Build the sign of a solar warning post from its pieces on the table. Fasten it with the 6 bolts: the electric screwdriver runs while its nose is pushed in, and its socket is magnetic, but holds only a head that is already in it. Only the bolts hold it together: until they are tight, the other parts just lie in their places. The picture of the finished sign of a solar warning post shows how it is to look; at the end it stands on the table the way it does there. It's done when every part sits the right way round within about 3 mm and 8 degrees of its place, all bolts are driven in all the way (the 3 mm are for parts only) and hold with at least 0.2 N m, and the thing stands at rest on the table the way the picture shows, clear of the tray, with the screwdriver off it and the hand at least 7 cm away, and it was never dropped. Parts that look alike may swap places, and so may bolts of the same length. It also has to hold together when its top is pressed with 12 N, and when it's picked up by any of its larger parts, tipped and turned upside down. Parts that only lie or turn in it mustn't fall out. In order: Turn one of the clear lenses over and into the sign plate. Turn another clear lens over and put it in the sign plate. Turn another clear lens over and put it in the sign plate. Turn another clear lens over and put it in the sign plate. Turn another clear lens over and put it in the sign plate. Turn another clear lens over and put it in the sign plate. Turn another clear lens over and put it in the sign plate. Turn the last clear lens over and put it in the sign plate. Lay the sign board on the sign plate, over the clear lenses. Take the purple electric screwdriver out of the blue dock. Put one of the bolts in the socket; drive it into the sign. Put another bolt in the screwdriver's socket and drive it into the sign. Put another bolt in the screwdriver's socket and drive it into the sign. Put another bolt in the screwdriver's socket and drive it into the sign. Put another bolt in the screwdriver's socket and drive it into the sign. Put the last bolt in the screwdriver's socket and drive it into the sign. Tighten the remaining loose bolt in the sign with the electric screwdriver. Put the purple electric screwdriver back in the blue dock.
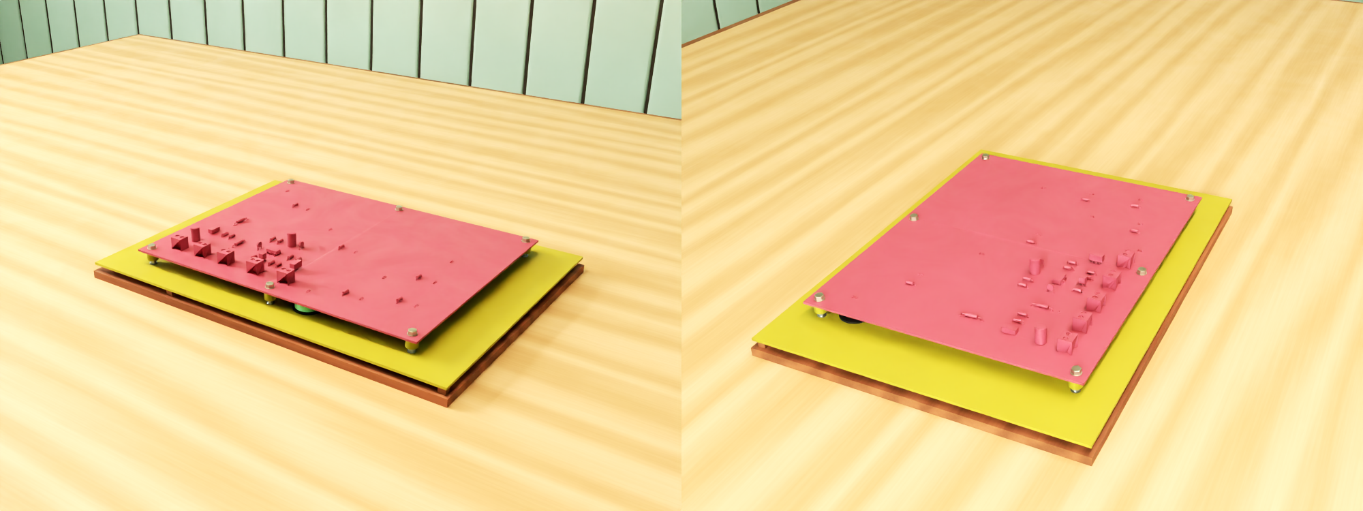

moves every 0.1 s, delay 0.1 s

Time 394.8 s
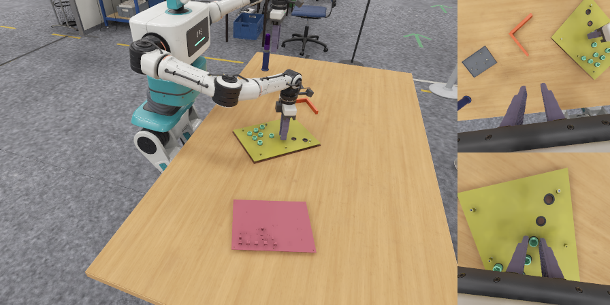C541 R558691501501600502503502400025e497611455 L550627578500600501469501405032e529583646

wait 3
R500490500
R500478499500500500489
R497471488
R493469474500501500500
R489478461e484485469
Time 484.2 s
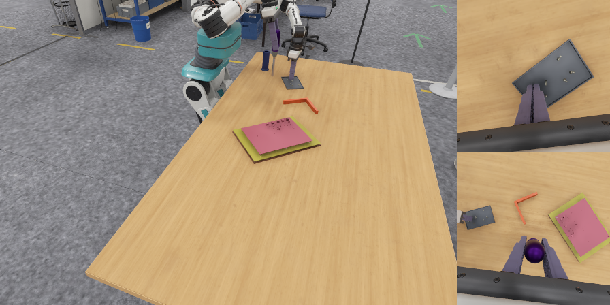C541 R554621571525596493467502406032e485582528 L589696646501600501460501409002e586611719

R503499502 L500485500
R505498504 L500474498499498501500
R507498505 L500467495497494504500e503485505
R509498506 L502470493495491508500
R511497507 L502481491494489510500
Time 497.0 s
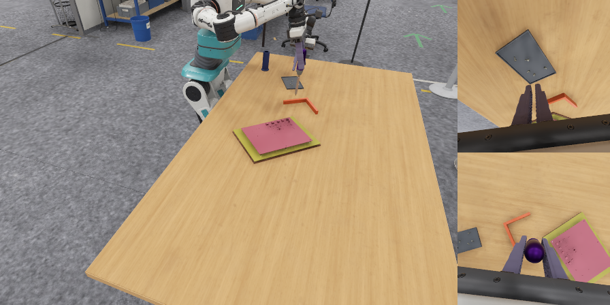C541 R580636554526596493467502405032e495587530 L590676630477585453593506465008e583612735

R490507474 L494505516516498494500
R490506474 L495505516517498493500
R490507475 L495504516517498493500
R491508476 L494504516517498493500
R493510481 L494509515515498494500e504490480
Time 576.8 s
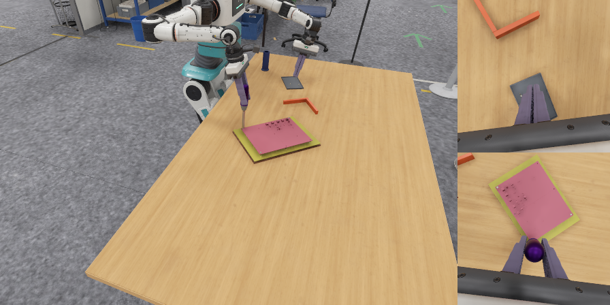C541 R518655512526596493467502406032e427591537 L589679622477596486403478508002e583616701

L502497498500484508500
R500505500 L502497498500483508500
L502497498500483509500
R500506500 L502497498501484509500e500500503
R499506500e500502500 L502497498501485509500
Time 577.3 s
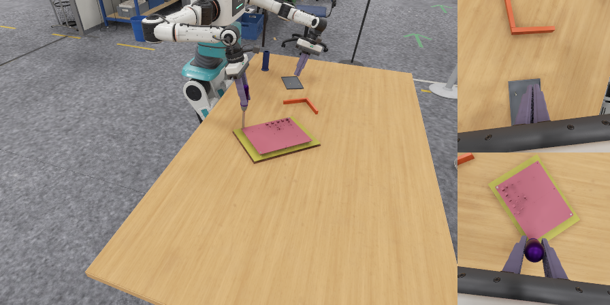C541 R518655512526596493467502406032e428590537 L590677621467592478410462477002e582617703

R499506500 L502496497501485510500
R499507499 L502497497501484510500
L503497497501484510500
L503497498502485510500
R500507500 L503497497502485511500
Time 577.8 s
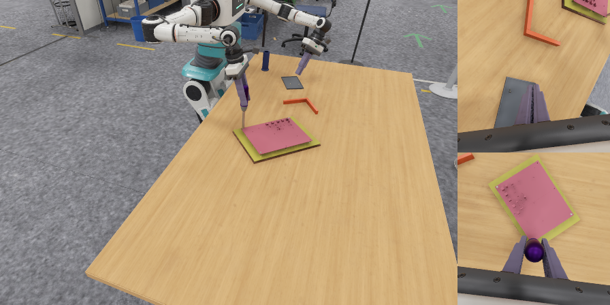C541 R518655512526596493467502406032e427591537 L591675619458585469430448451002e582619704

L502497497502485511500
L502497497502485511500
R499507500 L503497497502486511500
L504497497503486511500
L503497497503486512500
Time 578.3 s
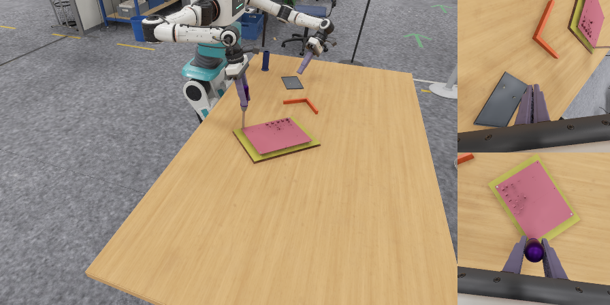C541 R518655512526596493467502406032e427591537 L592673618451577460456438435002e581621704

L502496497503486512500
L503496498503486512500e500501504
L503496498503487512500
L504497498503487512500
L503497497503487513500
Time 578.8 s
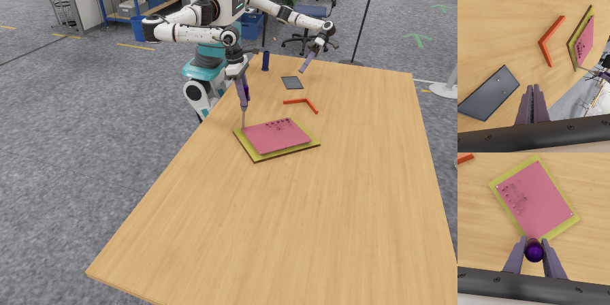C541 R518656512526596493467502406032e427591537 L593670616445567449494437423002e581623706

L503496497503487514500
L503496497503488513500
L504496497503488513500
L504496498503488514500
L503497498503488514500
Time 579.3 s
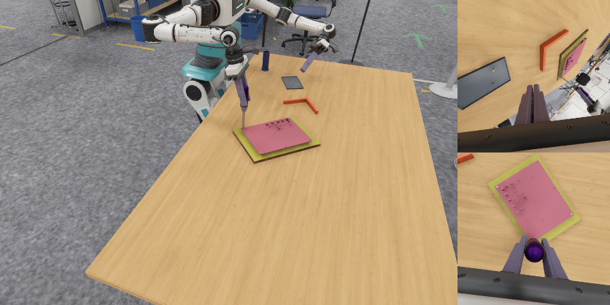C541 R518656512526596493467502406032e427591537 L595667614443555439529445422002e580625707

L503496498503488514500
L504496497504489514500
L504496497504489515500
L503496497503489515500
L504496498503490515500
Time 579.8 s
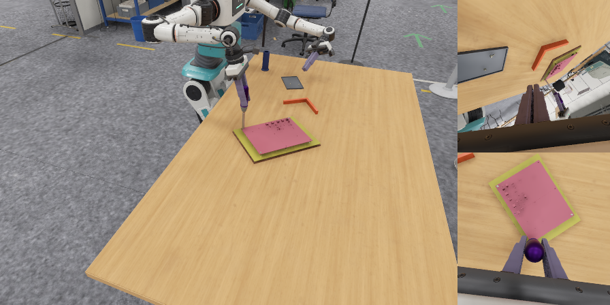C541 R518656512526596493468502405032e427591537 L597665613443545431557461428002e579627708

L505496498503490515500e499503505
L504497498503490515500
L504497498503490515500
L504496497503490515500
L502496493503490515500
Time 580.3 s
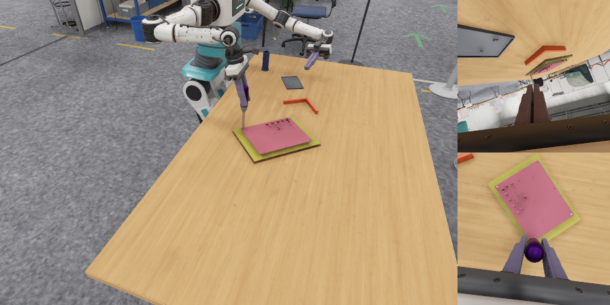C541 R518656512526596493467502406032e427591537 L601662612447531421580487441002e577631711

L494497480502491513500
L487497470501493509500
L486499472501497505500
L490500480
L495501489
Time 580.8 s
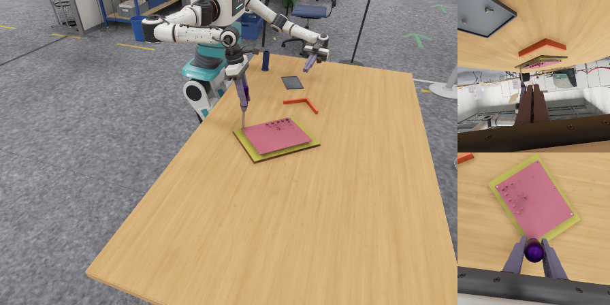C541 R518656512526596493467502406032e427591537 L596661599450526417586502449002e575635709

L497501495
L499501498
hold
L500500499
hold
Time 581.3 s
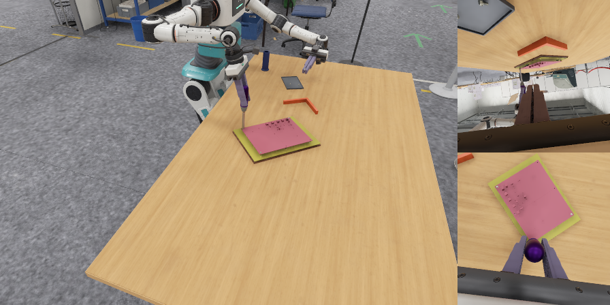C541 R518656512526596493467502406032e427591537 L595661598450526417586501449002e575635708

hold
hold
hold
hold
hold
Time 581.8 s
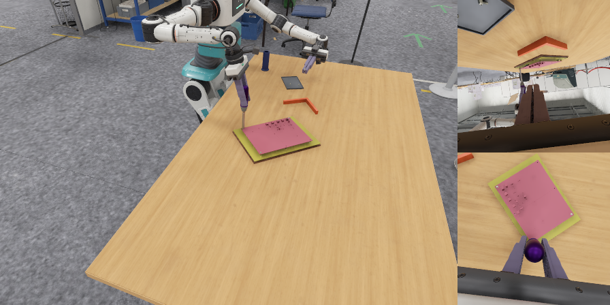C541 R518656512526596493467502406032e427591537 L595661598450526417586501449002e575635708

R500503499
R499500500
R499498500
R499495500
R499488500
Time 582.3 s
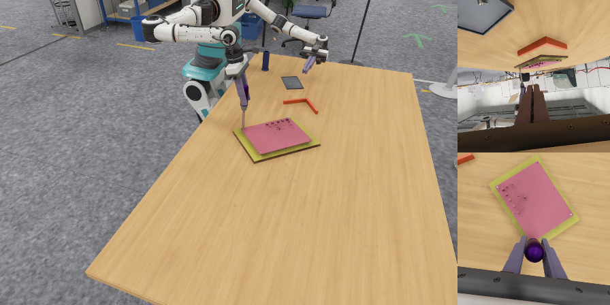C541 R518655512526596493467502406032e427591537 L595661598450526417586501449002e575635708

R500477501
R508471509
R518470519
R526475528
R531482533
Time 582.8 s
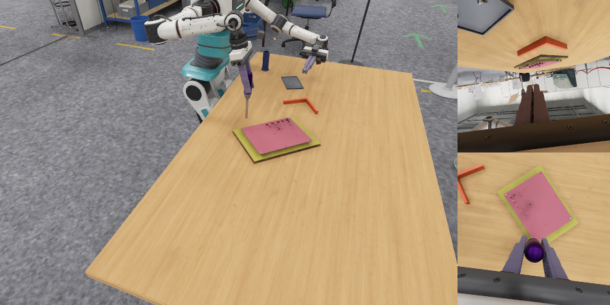C541 R525641520525596493467501406032e434591533 L595661598450526417586501449002e575635708

R533486535
R533487535
R532487535
R532487535
R532487535e545495493
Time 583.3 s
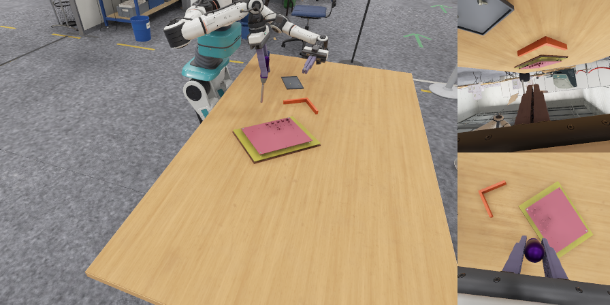C541 R541634537525596493467501406032e451592527 L595661598450526417586501449002e575635708

R533487535 Le501498502
R533487535e547492500
R532487534
R532485534
R532487535
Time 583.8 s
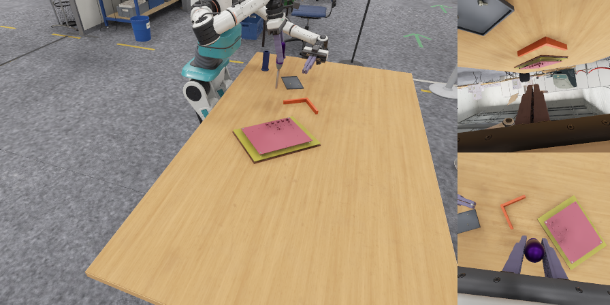C541 R559627557525597493467501406032e478588526 L595661598450526417586501449002e575635708

R532487535
R532487535
R532486535
R532486535
R532487535e536484525
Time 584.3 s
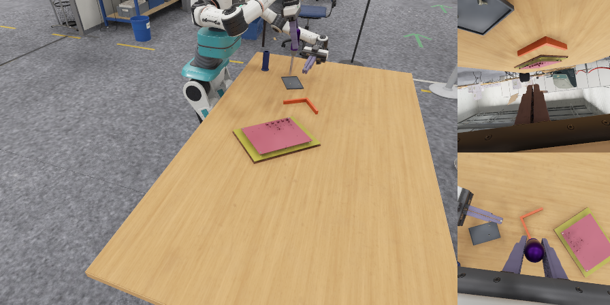C541 R579619578525597493467501406032e509581537 L595661598450526417586501449002e575635708

R532487535e531476527
R531490535
R531496534
R525501527
R517503517
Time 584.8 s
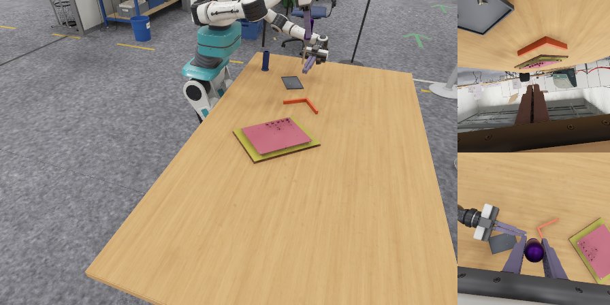C541 R596616597525597493467501406032e526574553 L595661598450526417586501449002e575634708

R509502509
R504501505
R502500503
R501500501
hold
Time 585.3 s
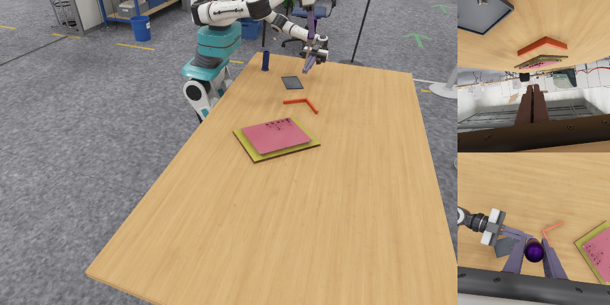C541 R599617599525596493467502406032e528574556 L595661598450526417586501449002e575634708

R500499500
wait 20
R500500500
R499505499e498500498
R499511498
R499511499
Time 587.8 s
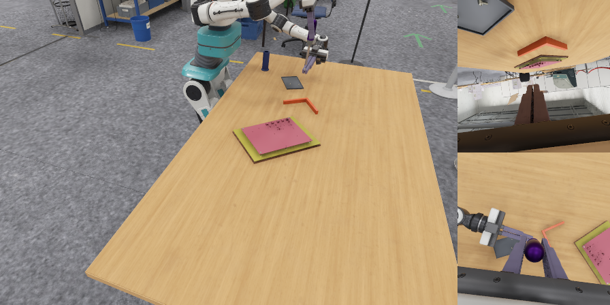C541 R599620599525596493467502406032e528575555 L595661598450526417586501449002e575635708

R500508500
R500506500
R500504500
R500503500
R499502501
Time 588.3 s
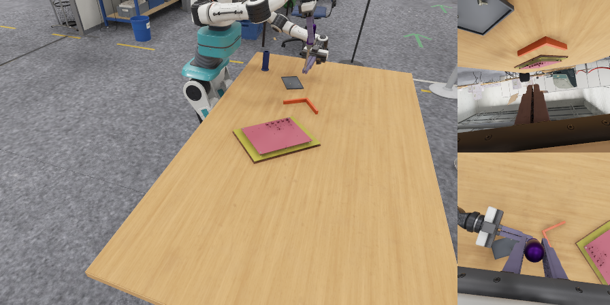C541 R599623599525596493467502406032e528577555 L595661598450526417586501449002e575635708

R499502501
R500502500
R500503500
R500503500
R500503500
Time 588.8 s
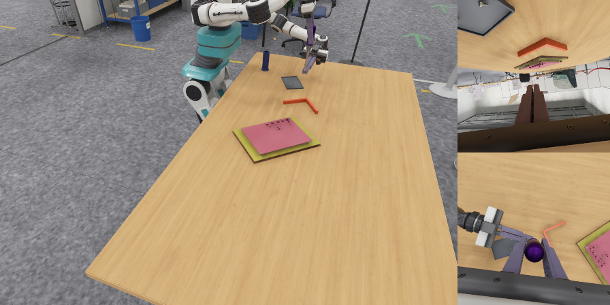C541 R599624599525596493467502406032e528578554 L595662598450526417586502449002e575635708

R500503500
R500504500
hold
R500504500 L500497500498500501500
L500497500497500502500
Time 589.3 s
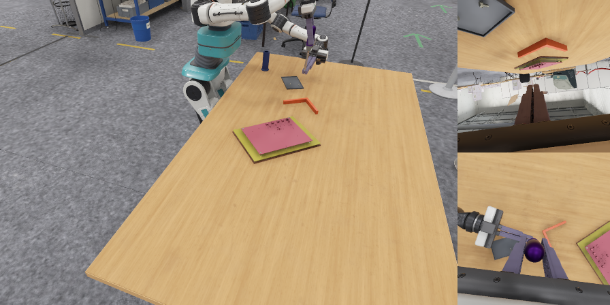C541 R599625599525596493467502406032e528578554 L595662598450526417586501449002e575635708

R499504500 L499497499496500503500
R499504500 L499498499494500503500
R500504500 L499498499492500504500
R500504500 L499498499492500504500
R500504500 L499498499492500505500
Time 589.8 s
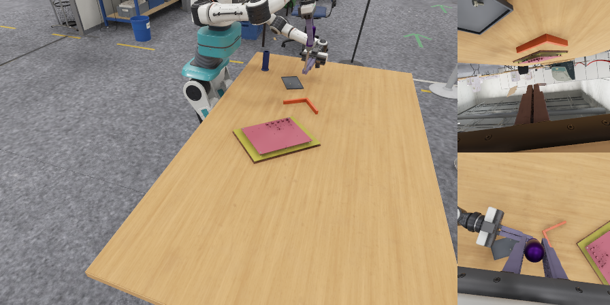C541 R599625599526596493467502406032e528578554 L595661598449516415586501449002e573637706

L499498498491500505500
R499504500 L499498498492500504500
L499497499494500503500
L500497499496500502500
L500498499
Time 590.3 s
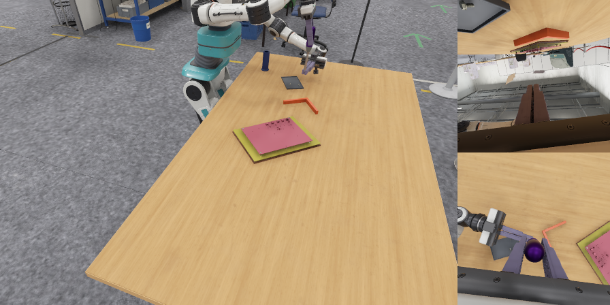C541 R599626599526596493467501406032e528578554 L594661597449501414586501449002e571638699

hold
hold
hold
hold
R500501500
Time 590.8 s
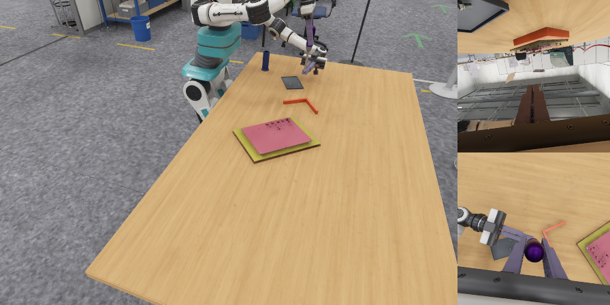C541 R599626599526596493467502405032e528578554 L594661597449501414586501449003e571638698

R500499500
hold
R499501501
hold
hold
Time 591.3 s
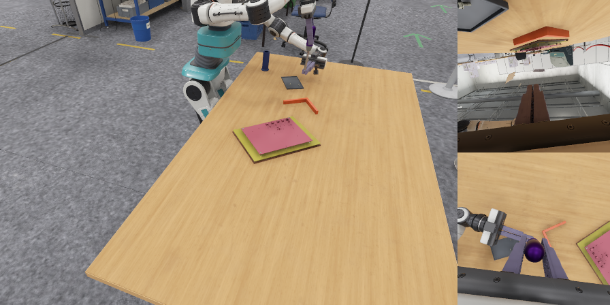C541 R599625599526596493467501406032e528578554 L594661597449501414586501449002e571638698

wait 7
L500499500500500501511
hold
L500499500499500500500
hold
hold
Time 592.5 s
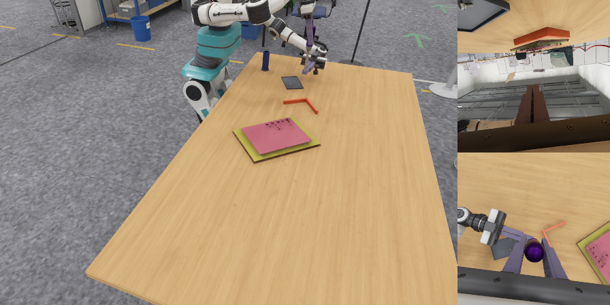C541 R598625599525597493467502405032e528578554 L595661597449500414586501449013e571638698

hold
hold
R500497499 L504501509
R500494498 L510503519500500500496
R499492496 L512505526500501496500
R498492493 L511504526499503491500
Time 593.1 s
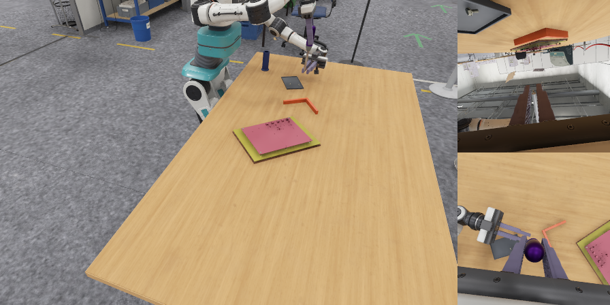C541 R598624599525596493467502406032e527578554 L597661603448501414586500448013e572637700

R496495488 L505503518498505487505
R494499484 L498502508497506484500
R493502481 L495503503497506483500
R493503481e487501487 L495504502497506482500
R494503481 L495504502497506482500e503497508
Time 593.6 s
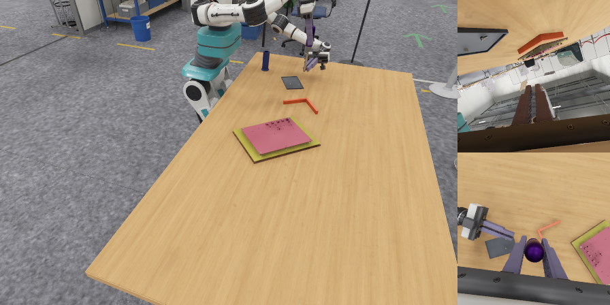C541 R596624590526596493467502406032e522578548 L598663609442512419577474441008e575633701

R494502481 L496503503497505483500
R493502480 L496503503497505483500
R493502480 L496505503497506483500
R494502480 L496504502497507483500
R494502480 L497503502497507483500
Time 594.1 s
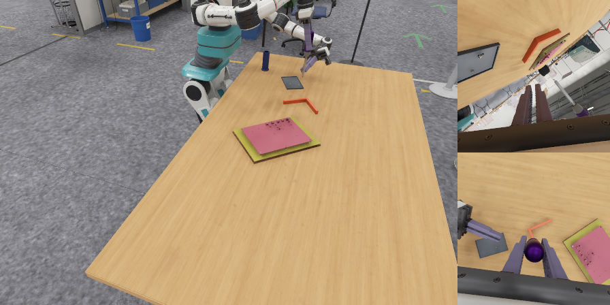C541 R592625580526596493467502405032e516580542 L595666611440526424559450437008e576632705

R494502481 L497503503497507483500
R494502480 L496503503497507483500
R493503480 L496503503497507483500
R493503481 L497504503496508484500
R493502480 L497504503496509484500
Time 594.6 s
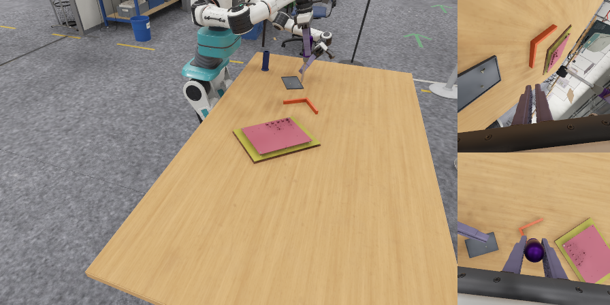C541 R589627568526596493467502405032e508583536 L593668613442543431526429434008e577632709

R494502479 L497503503497509484500
R494502480 L496503503497509485500e503495506
R494502480 L496503503497509485500
R494502480e487500494 L497503503497510485500
R493502480 L497502503497510485500
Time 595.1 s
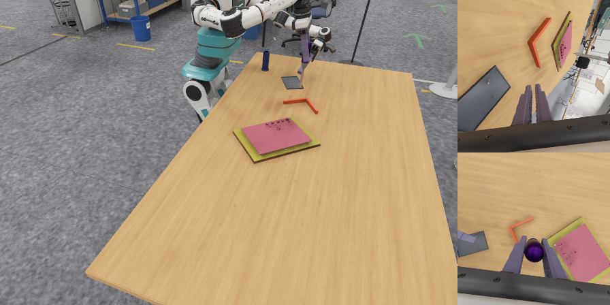C541 R585629557526596493467502405032e500584532 L591671615445556438492422438008e578630712

R493502480 L497502503497511485500
R493502480 L497503503497511485500
R494502480 L497503503497511486500
R494502480 L497503503497512486500
R493502480 L497503503497512486500
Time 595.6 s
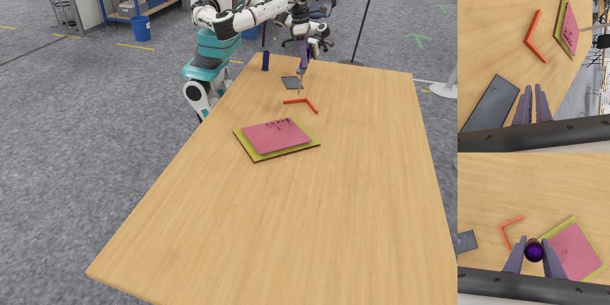C541 R582631546526596493467502405032e495586530 L589672616450566445460425447008e579629713

R493502480 L497503503498512486500
R493503480 L498503504498512486500
R494503481 L498502503498513487500
R494502481e490499497 L497502503498513488500e503493500
R493502480 L496502503498514488500
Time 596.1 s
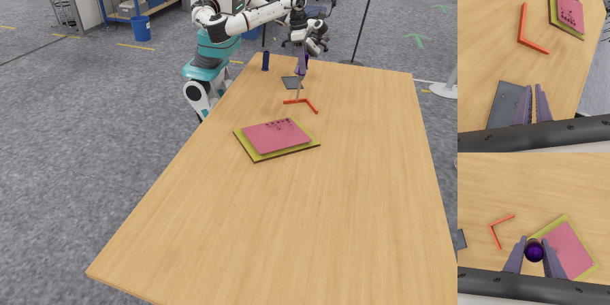C541 R578633534526596493467502405032e488587528 L588675619457577453428440466008e580626714

R493502480 L497503503498514488500
R494502481 L498503503499514488500
R493502480 L498502503499514488500
R493502480 L497502503499515489500
R493502480 L497503503499515489500
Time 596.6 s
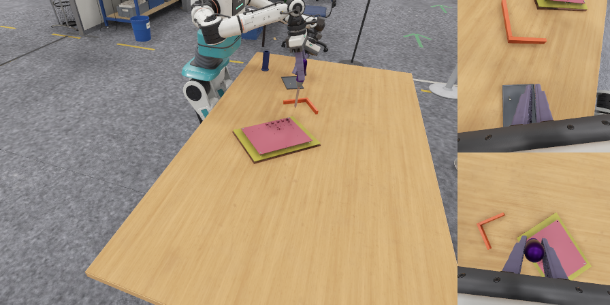C541 R574634523526596493467502406032e483589526 L587676621465585462410458490008e581624714

R493503480 L497502503500515489500
R493503480 L497502504500515489500
R493502480 L498502503500515490500
R493501480 L498502504500515490500
R494502480 L497502503500516491500
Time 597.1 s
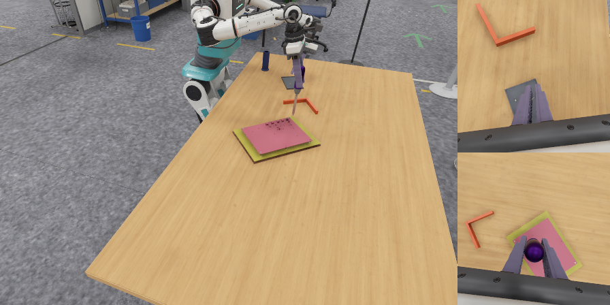C541 R571636513526596493467502406032e481589526 L586678622472591470404476515008e582622713

R494503481 L498502504501516491500
R494503481 L497502503502516491500
R493502480e496497500 L497502503502517492500
R493502480 L498502504501517493500e502492496
R494502480 L498501504501517493500
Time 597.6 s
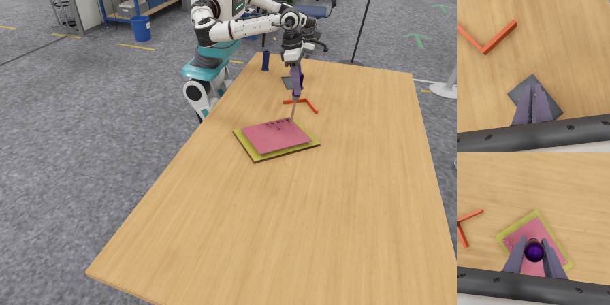C541 R567638500526596493467502406032e478589526 L585679624481596480413493548008e583619710

R494502481 L498501504502517493500
R494502480 L497502503503517493500
R494502480 L498501503503517493500
R494502481 L497501503503517494500
R493503481 L497502504503517494500
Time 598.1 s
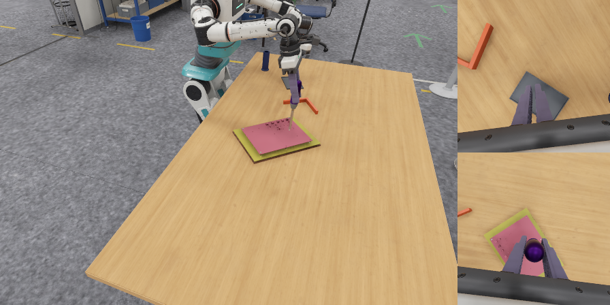C541 R564640490526596493467502405032e479589526 L585680626488599488430500572008e583616707

R494505484 L498501503503517494500
R496507488 L498502503503517494500
R497509492 L498507503503516494500
R498509495 L498514502503514495500
R499507498 L499518501502508497500
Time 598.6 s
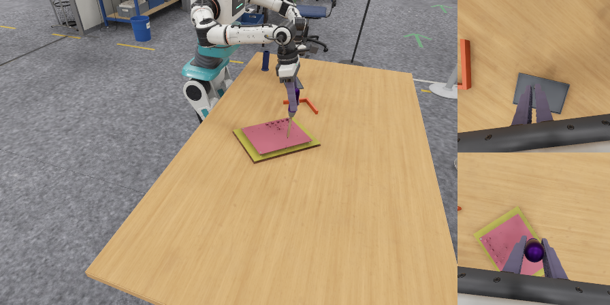C541 R561644482526596493467502405032e480590526 L584682628498600496458502591008e583614704

R500504500 L500519501501503499500
R500501500 L500514500
R499500500 L499507500
R499500501
R500500501 L500501500
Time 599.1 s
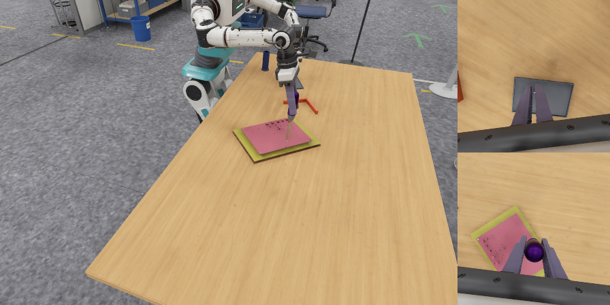C541 R561647481526596493467502406032e480591526 L584690628500600499465501594008e582617702

hold
R500499500
hold
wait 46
R500502500 L503503501500500500504
R500507500 L507509503
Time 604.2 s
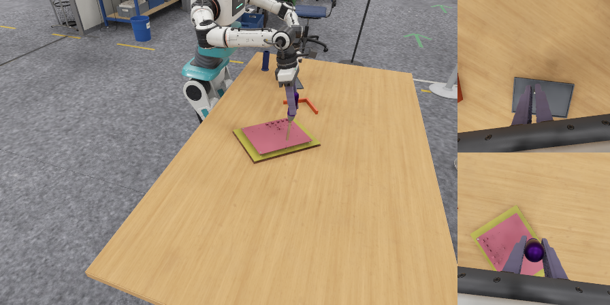C541 R561647482526596493467502406032e480591526 L584690628500600499465501594008e582618702

R500510500 L507512503
R499509501 L505510502
R499506501 L503507501
R500503500 L501504501
R500502500 L499503500
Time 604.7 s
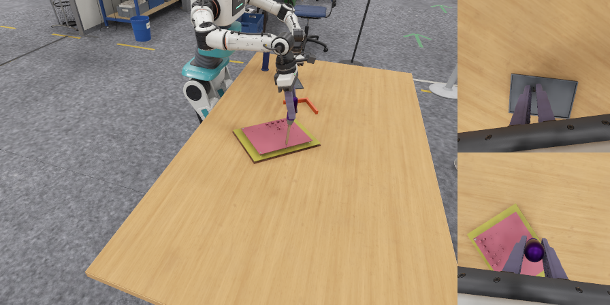C541 R561652482526596493467502406032e479593526 L587695629500600499465501594012e582619703

R500501500 L499502500
R500501500 L500501500500500500497
L500501500500500500504
R500500500
R500500500
